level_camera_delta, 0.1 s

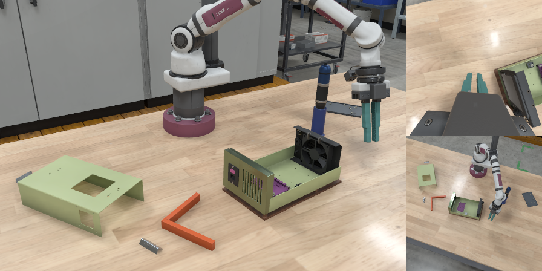R 420 469 949, 8 96 -27, -98 3 -20, 11. Camera 583, 0 44 90, 100 0 0

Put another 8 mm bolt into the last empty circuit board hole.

R519504554504490504500
